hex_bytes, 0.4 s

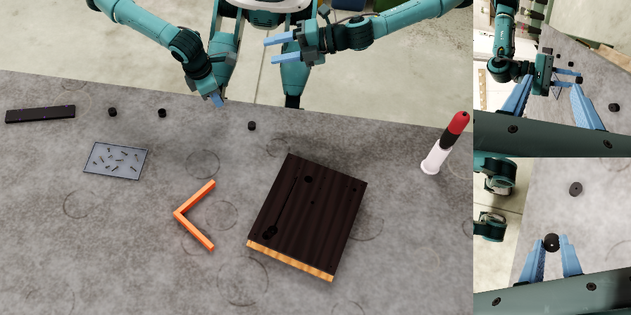R -47 989 820, 31 95 4, 29 -5 -96, 21. L 92 852 860, -94 34 8, 34 94 -2, 53. Base. Camera 1830, 0 84 54, 100 0 0

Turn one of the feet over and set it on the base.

9C77A06E06B2DC68DFEA08348118DA8EB7F97F2AEF800800800
